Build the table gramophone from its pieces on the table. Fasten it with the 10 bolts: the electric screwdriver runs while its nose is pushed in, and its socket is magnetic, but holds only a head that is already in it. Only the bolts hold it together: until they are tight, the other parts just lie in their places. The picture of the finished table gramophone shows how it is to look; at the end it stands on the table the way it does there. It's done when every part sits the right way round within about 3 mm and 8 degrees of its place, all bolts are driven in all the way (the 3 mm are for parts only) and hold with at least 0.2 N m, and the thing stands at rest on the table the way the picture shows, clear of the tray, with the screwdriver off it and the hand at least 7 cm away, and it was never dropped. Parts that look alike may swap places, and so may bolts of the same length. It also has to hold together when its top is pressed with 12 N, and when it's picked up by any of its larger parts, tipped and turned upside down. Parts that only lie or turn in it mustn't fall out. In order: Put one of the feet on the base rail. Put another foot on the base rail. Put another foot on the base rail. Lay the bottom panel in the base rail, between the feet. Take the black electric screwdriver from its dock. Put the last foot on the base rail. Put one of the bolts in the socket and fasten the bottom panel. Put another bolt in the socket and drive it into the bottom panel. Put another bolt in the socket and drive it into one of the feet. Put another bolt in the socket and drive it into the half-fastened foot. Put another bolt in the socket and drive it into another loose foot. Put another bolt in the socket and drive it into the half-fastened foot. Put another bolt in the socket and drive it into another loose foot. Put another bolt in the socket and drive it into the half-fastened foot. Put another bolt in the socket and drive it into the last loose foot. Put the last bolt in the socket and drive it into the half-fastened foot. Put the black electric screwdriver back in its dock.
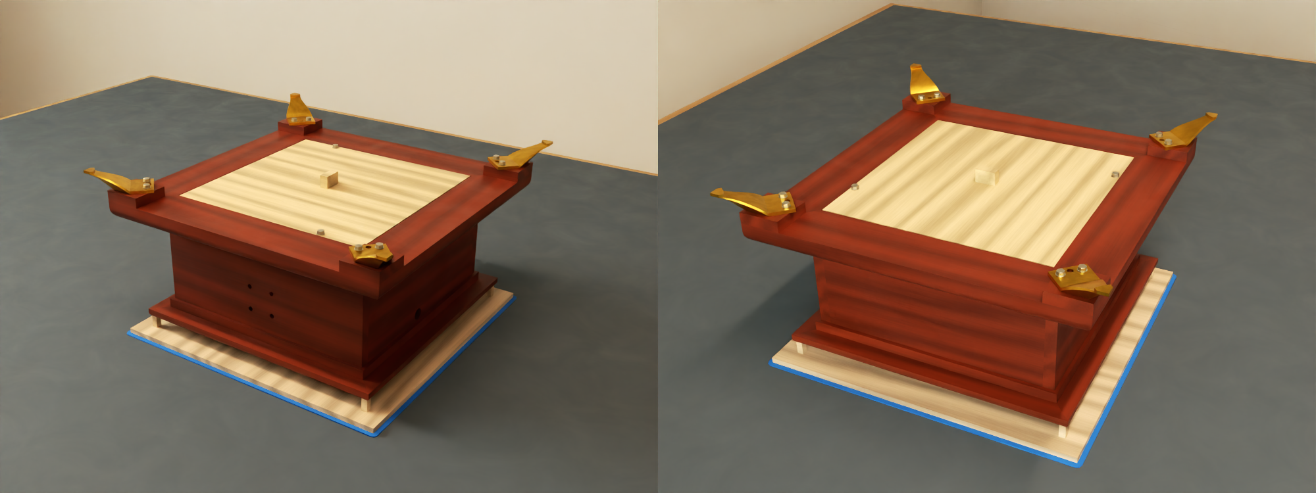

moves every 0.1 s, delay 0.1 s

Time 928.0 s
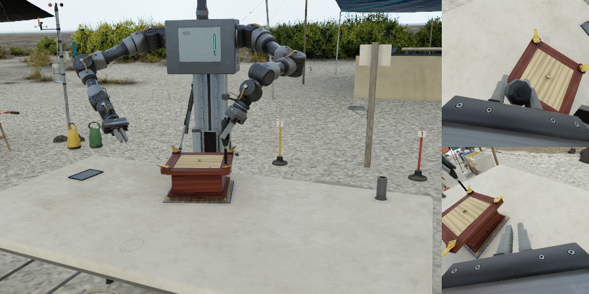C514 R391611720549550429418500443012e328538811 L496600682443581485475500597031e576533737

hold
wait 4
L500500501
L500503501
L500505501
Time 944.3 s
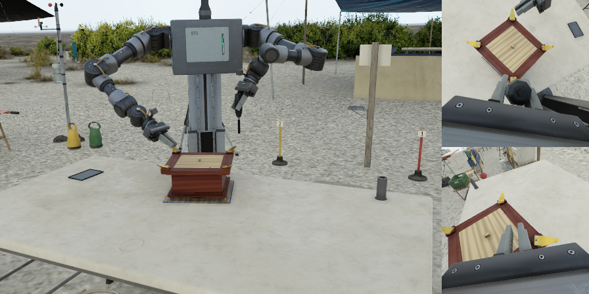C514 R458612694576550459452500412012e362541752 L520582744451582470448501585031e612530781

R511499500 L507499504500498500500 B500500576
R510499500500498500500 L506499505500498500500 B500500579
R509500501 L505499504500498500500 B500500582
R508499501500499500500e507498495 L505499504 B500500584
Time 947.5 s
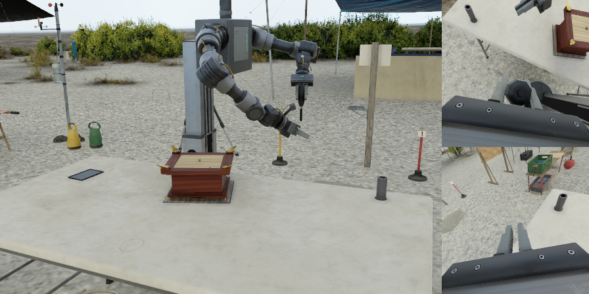C514 R588611714584550520524499403012e485535685 L600582793484582445404501528031e634532886

R484501490500503500500 L494500488500503500500 B554496425
R489500494500502500500 L495498492500502500500 B555496425
R493500497 L498499496 B555496425
R498500499 L499499499 B553496428
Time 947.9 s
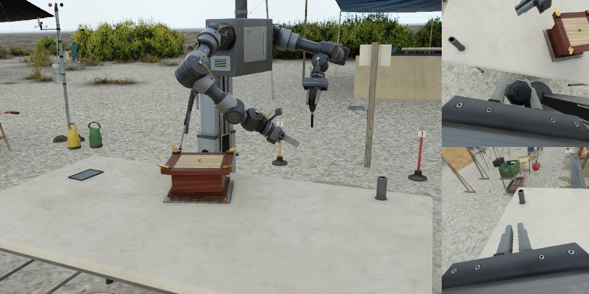C514 R572611682587550498498499400012e465534681 L604583755470582451415500552031e660531838

R502499501 L500499502 B549497433
R506499503500499499500e508500498 L502498505500499500500 B544497439
R512499504500498499500 L505498508500498500500 B538498448
R515499505500497500500 L507498511500496500500 B531498458
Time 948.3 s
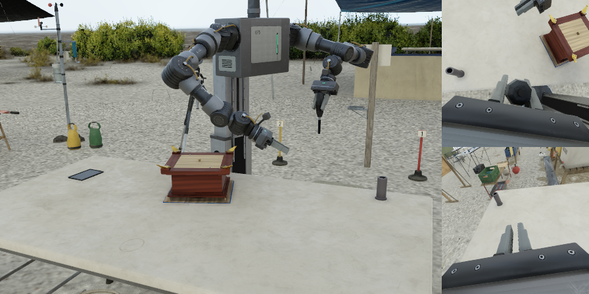C514 R560612661585549483480500402012e455534679 L604582727462582457425500566031e674531799

R522499506500495500500 L511499513500495500500 B522499471
R526498507500495500500 L514498515499495500500 B513499482
R529497508499494500500 L516498517499495500500
R526497508499495500500 L514498517500495500500
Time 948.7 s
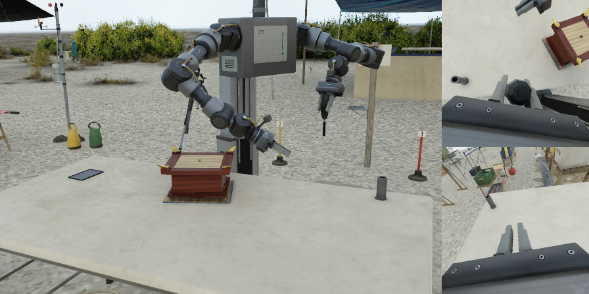C514 R565612656585550484482500402012e458536676 L609583722462582456424500565031e681531793

R520498507499496500500 L510498513500496500500
R511499504 L506498507
R505500499 L502500501500499500500
L501500499
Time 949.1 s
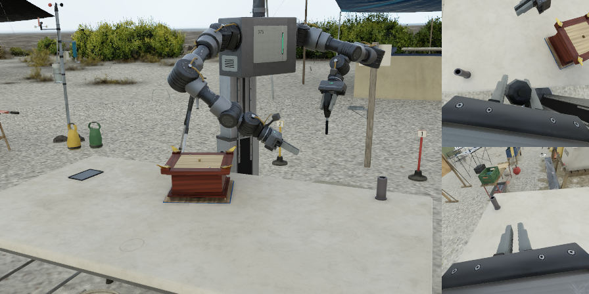C514 R571611658586550487485499401012e462538675 L612582726464582455422500562031e682531797

R501500500
R501499502500499500500 L501498502
hold
R501500501
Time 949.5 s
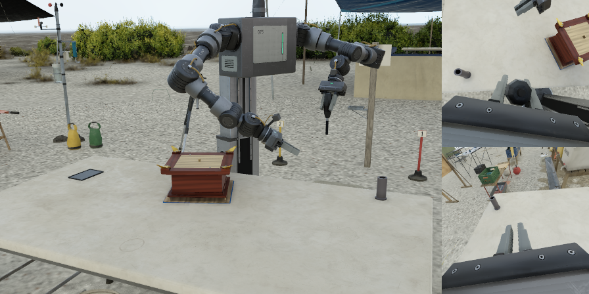C514 R571611658586550487486499401012e462538674 L612582726464582455422500562031e683531797

hold
R499500499
hold
hold
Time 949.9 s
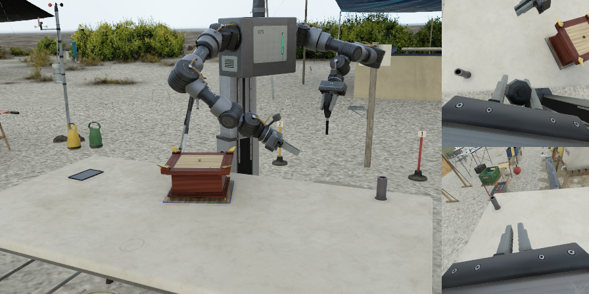C514 R571611658586550487486499401012e462538674 L612582726464582455422500562031e683531797

hold
hold
hold
hold
hold
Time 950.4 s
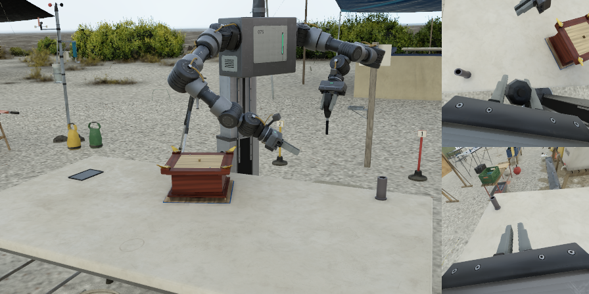C514 R571611658586550487486499401012e462538674 L612582726464582455422500562031e683531797

hold
hold
hold
hold
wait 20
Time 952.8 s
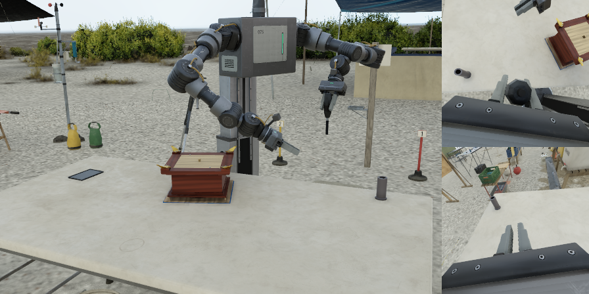C514 R571611658586550487486499401012e462538674 L612582726464582455422500562031e683531797

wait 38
L503501498500499500500
L507503494500497500500
L515507486501494500500
L523512478501491499500
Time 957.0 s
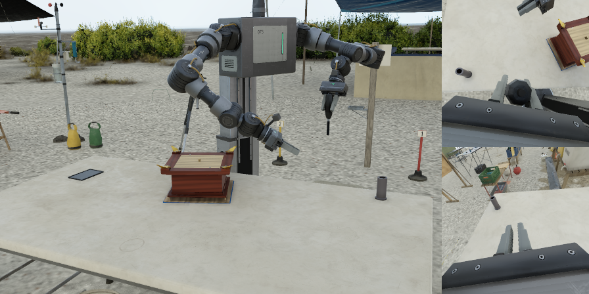C514 R571611658586550487486499401012e462538674 L615584724466582454419500559031e682532797

L530516471501488499500
L535519467501486499500
L537519465501485499500
L538519464500485499500
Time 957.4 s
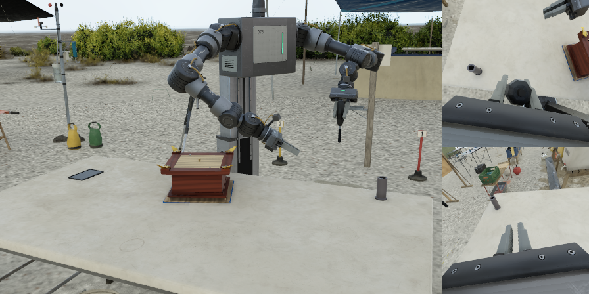C514 R571611658586550487486499401012e462538674 L627591711475583450410500544031e680535795

L538518465500485499500
L537518466499485499500e492505488
L536517465499485500500
L537518464499485500500
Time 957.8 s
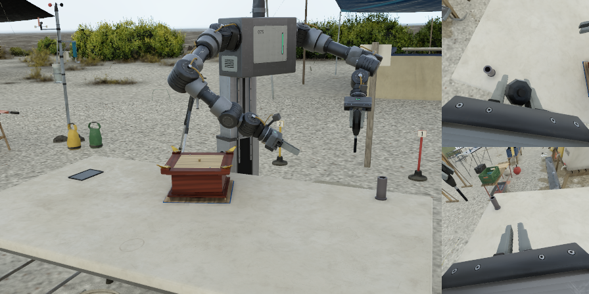C514 R571611658586550487486499401012e462538674 L642599697486583446403500526031e677538790

L536518464499485500500
L535518464498485499500
L532516467498486499500
L528515474498488499500
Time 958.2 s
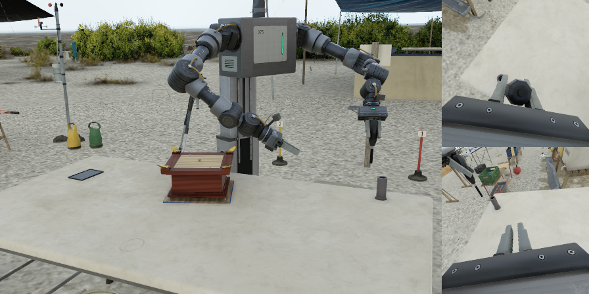C514 R571611658586550487486499401012e462538674 L655607682496582443400500507031e670540782

L522514481498491500500
L514513488498494500500
L507510493499497500500
L502507497
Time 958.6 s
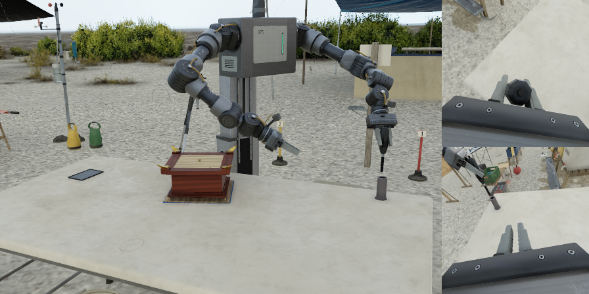C514 R571611658586550487486499401012e462538674 L662612676502581442400500497031e665543778

L500504499
hold
hold
hold
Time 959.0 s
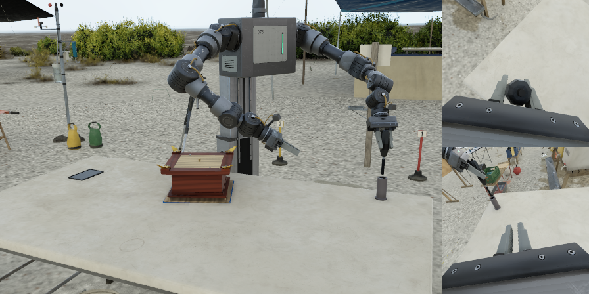C514 R571611658586550487486499401012e462538674 L662614676502581441400500497031e665543777

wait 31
L500499501
L500502501
L501507501e498500498
L501515501
L501522501
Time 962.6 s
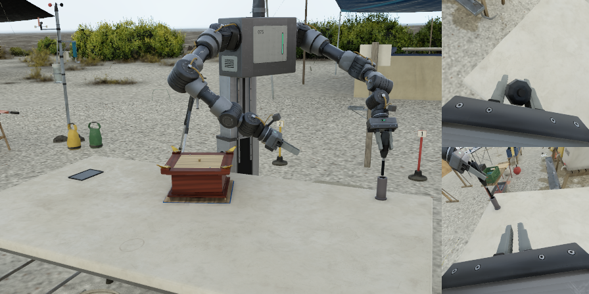C514 R571611658586550487486499401012e462537675 L662616676502581441400500497031e664544777

L500531502
L500534502
L500533502
L499528501
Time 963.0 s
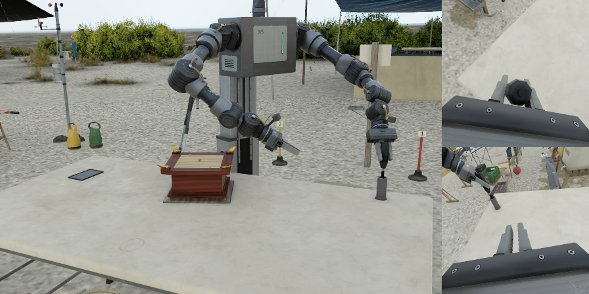C514 R571611658586550487486499401012e462537675 L662630676502581442400500497031e658550775

L500521501
L500516501
L500511500
L499509500
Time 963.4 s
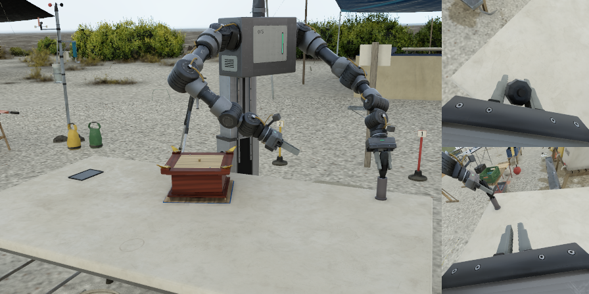C514 R571611658586550487486499401012e462537675 L662637676502581441400500497031e652553773

L500506501
hold
L500502502
hold
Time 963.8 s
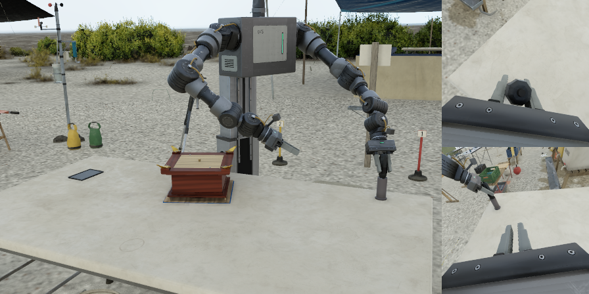C514 R571611658586550487486499401012e462537675 L662639676502581441400500497031e651553772

hold
L500501502501499500500
hold
hold
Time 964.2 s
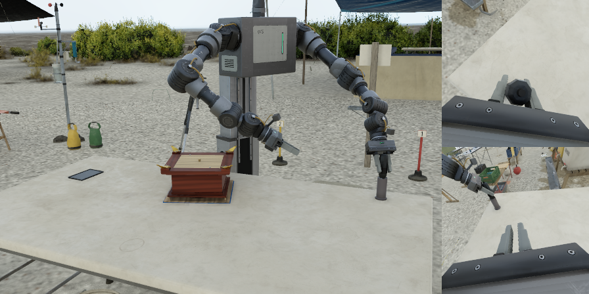C514 R571611658586550487486499401012e462537675 L662639676503581441400501497031e650554771

L500500503
hold
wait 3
L500501502501500500525
hold
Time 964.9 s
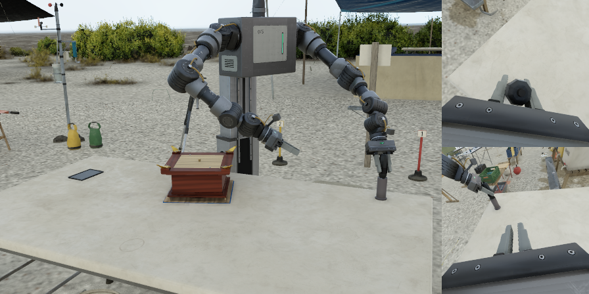C514 R571611658586550487486499401012e462537675 L662639676502581441400501497031e650554772

hold
hold
L500499501
L500497502
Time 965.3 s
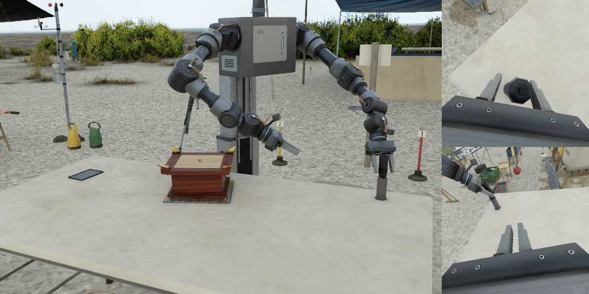C514 R571611658586550487486499401012e462537675 L662639676503581441400501497056e651554772

L500493505
L499487510
L499480514e529494523
L499473517
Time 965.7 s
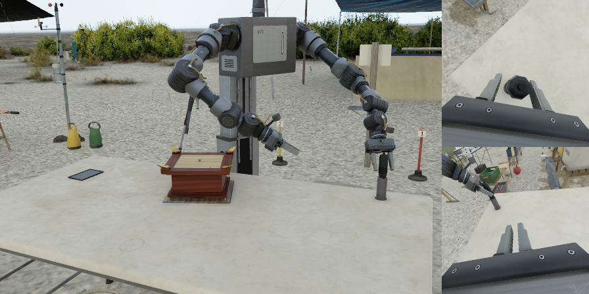C514 R571611658586550487486499401012e462537675 L662636679503581442400501496056e658553778

L499468518
L499464516
L499460513
L499458508
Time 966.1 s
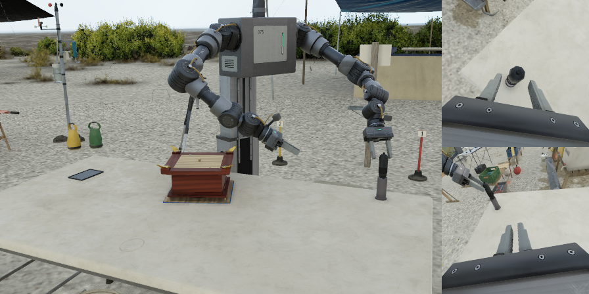C514 R571611658586550487486499401012e462538674 L662623686503581441400501496056e669548787

L499459505
L499466501
L500476500e507485499
L500487499
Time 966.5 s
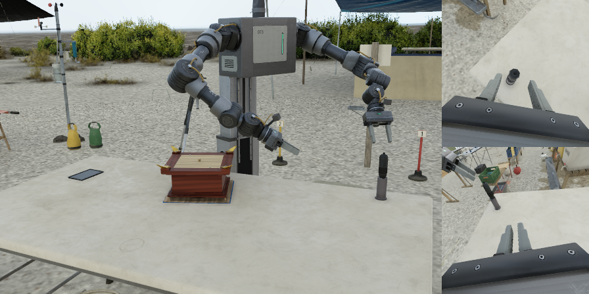C514 R571611658586550487486499401012e462538674 L661608688503581441400501496056e674542789

hold
L500499500
hold
hold
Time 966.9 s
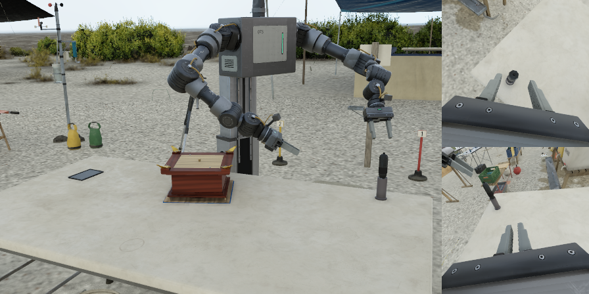C514 R571611658586550487486499401012e462537674 L662606687502581442400501497056e674541788

hold
hold
hold
hold
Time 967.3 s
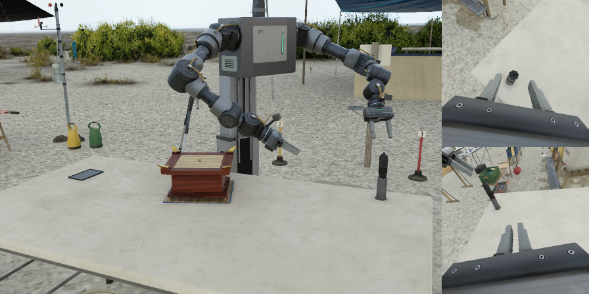C514 R571611658586550487486499401012e462537674 L662606687502581442400501497056e674541788

hold
hold
hold
hold
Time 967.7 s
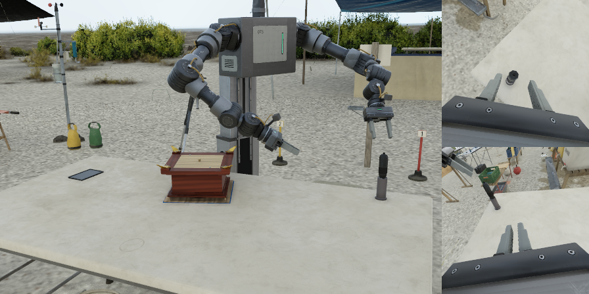C514 R571611658586550487486499401012e462537674 L662606687502581442400501497056e674541788

done
